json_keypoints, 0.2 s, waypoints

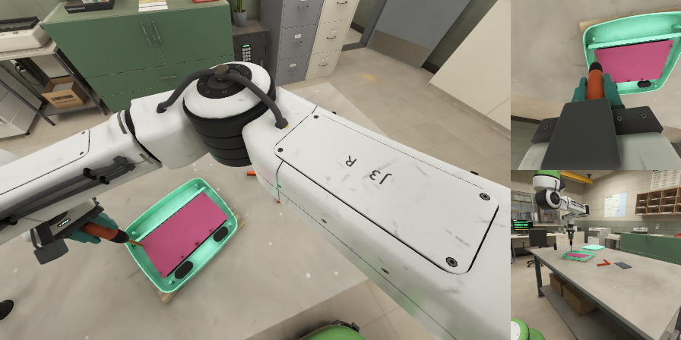R 733 470 965, -1 0 -100, 50 -87 0, 30. Base. Head -20 56. Camera 509 171 1380, 52 -19 -83, -34 -94 0
{"arm": {"points": [734.7, 470.0, 1084.5, 720.4, 491.2, 964.6, 745.4, 448.0, 964.4]}, "base": [0.0, 0.0, 0.000], "head": [-0.347, 0.979]}

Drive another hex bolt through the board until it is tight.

{"arm": {"points": [732.1, 468.7, 1084.5, 725.2, 477.2, 964.6, 735.5, 459.6, 964.5]}, "base": [-0.1, 0.1, 0.000], "head": [-0.335, 0.980]}
